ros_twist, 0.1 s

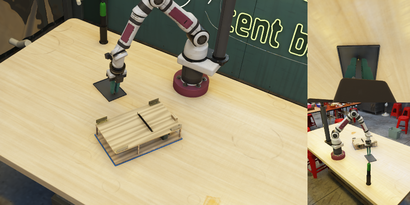R 260 -262 26, -10 -18 -98, 87 -50 0, 11. Camera 1498 624 1301, -66 -36 -66, -52 85 5

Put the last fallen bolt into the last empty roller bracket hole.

twist: {linear: {x: 0.002, y: -0.001, z: 0.031}, angular: {x: 0.02, y: 0.02, z: -0.75}}
gripper: {position: 0.011}
